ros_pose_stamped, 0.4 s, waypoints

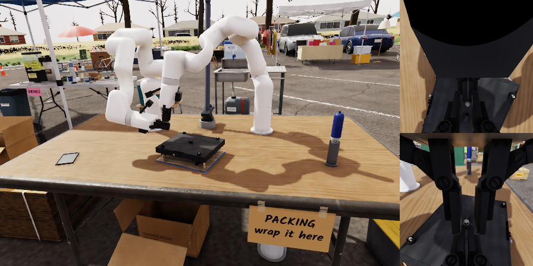R 420 -132 152, 0 98 -21, 100 0 0, 2. L 422 -116 202, 0 -20 -98, -100 0 0, 14. Camera 1441 247 524, -91 -19 -36, -19 98 -5
right_pose: {position: {x: 0.4200, y: -0.1321, z: 0.1516}, orientation: {x: -0.549, y: -0.551, z: -0.445, w: 0.445}}
right_gripper: {position: 0.0017}
left_pose: {position: {x: 0.4220, y: -0.1161, z: 0.2018}, orientation: {x: 0.704, y: -0.703, z: 0.072, w: 0.072}}
left_gripper: {position: 0.0140}

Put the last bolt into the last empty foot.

right_pose: {position: {x: 0.4200, y: -0.1324, z: 0.1511}, orientation: {x: -0.549, y: -0.551, z: -0.444, w: 0.445}}
right_gripper: {position: 0.0000}
left_pose: {position: {x: 0.4199, y: -0.1158, z: 0.1985}, orientation: {x: 0.704, y: -0.703, z: 0.072, w: 0.072}}
